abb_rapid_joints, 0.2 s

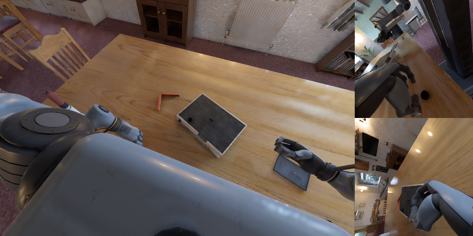R joints -32 39 24 119 116 -74 45, 363 -288 193, -8 100 5, 81 9 -58, 0, tips 17 39 108, 24 50 109, 6 44 72, -13 41 64. L joints 50 111 -125 128 -21 23 33, 203 286 44, 1 -4 -100, -5 100 -4, 16, tips 17 -24 108, 26 -68 109, 6 -44 75, -13 -41 67. Torso joints 675. Base. Head 21 62. Camera 109 23 650, 44 17 -88, 36 -93 0
T_ROB_R: MoveAbsJ [-31.7,39.1,23.9,119.4,115.9,-73.8,44.5], vmax, fine, tool0;
T_ROB_R: g_MoveTo 0.0;
T_ROB_R: Set_thumb [17.5,39.4,107.7];
T_ROB_R: Set_index [24.2,50.4,108.9];
T_ROB_R: Set_middle [5.6,43.7,72.2];
T_ROB_R: Set_ring [-13.2,40.8,64.2];
T_ROB_L: MoveAbsJ [50.1,110.9,-125.3,128.4,-21.4,22.7,33.2], vmax, fine, tool0;
T_ROB_L: g_MoveTo 15.8;
T_ROB_L: Set_thumb [17.2,-23.8,107.7];
T_ROB_L: Set_index [25.9,-68.2,109.1];
T_ROB_L: Set_middle [5.6,-44.2,74.8];
T_ROB_L: Set_ring [-13.2,-40.7,66.5];
Set_torso [674.9];
Set_base [0.0,0.0,0.0];
Set_head [21.0,62.2];

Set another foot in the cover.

T_ROB_R: g_MoveTo 0.2;
T_ROB_R: Set_thumb [17.8,40.7,107.4];
T_ROB_R: Set_index [24.3,49.3,108.0];
T_ROB_R: Set_middle [5.6,43.7,71.6];
T_ROB_R: Set_ring [-13.2,40.8,64.3];
T_ROB_L: MoveAbsJ [49.5,111.2,-125.6,127.7,-21.3,23.3,31.6], vmax, fine, tool0;
T_ROB_L: Set_thumb [17.2,-23.9,107.7];
T_ROB_L: Set_index [26.3,-68.2,109.0];
T_ROB_L: Set_ring [-13.2,-40.7,66.6];
